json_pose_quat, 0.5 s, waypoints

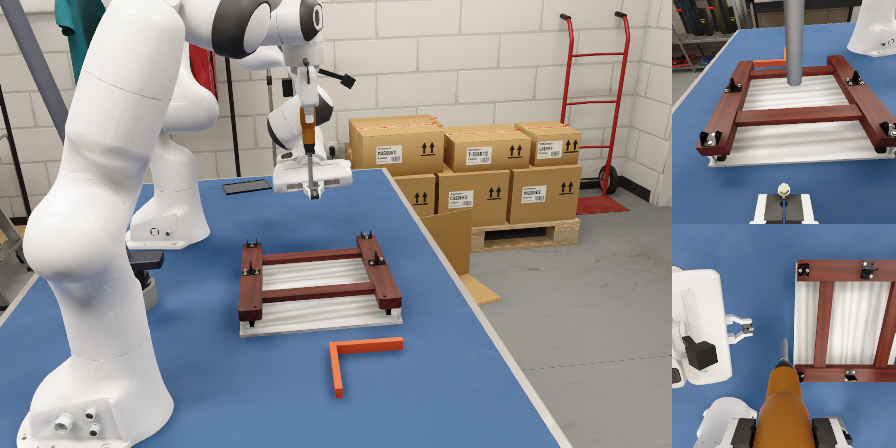R 400 169 346, 3 0 -100, 0 -100 0, 35. L 410 244 131, 0 -93 -38, -100 3 -5, 2. Camera 319 -1138 618, 9 92 -38, 99 -11 -3
{"right": {"position": [0.400, 0.169, 0.346], "rotation": [0.001, -1.000, 0.000, -0.014], "gripper": 0.035}, "left": {"position": [0.410, 0.244, 0.131], "rotation": [0.384, 0.569, -0.605, 0.405], "gripper": 0.002}}

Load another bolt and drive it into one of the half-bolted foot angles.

{"right": {"gripper": 0.000}, "left": {"position": [0.399, 0.183, 0.142], "rotation": [0.434, 0.558, -0.559, 0.434], "gripper": 0.000}}
